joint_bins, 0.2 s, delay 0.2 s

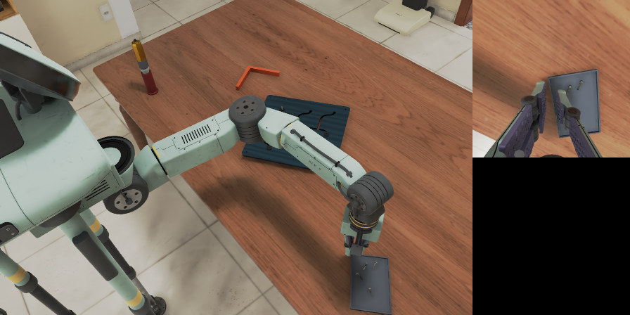R joints 6 97 87 83 -95 -96 -123, 620 -425 73, 2 3 -100, 55 -83 -1, 15. Torso joints 586. Base. Camera 178 -699 1014, 31 57 -76, 80 -58 -11

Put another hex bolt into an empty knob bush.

145 123 130 111 131 130 92 30 128 128 128 128
